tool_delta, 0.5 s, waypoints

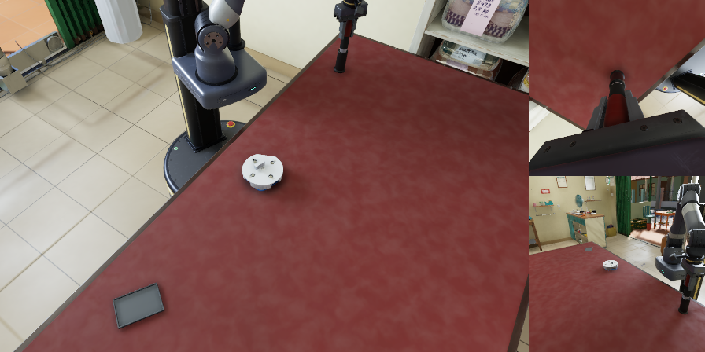R 309 806 1321, 1 100 1, -92 1 -40, 31. Base. Camera 966, 0 78 62, 100 0 0

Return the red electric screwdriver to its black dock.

R501501497500500500517 B500500500
